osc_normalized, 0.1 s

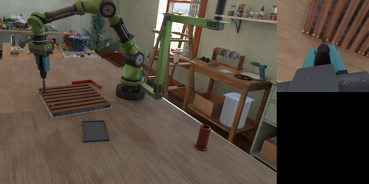R 449 -70 158, -10 -7 -99, -59 80 0, 31. Camera 584 1042 476, -49 -80 -36, -87 48 11

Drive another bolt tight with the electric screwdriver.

[0.000, 0.000, -0.009, 0.000, 0.000, 0.000, 1.00]
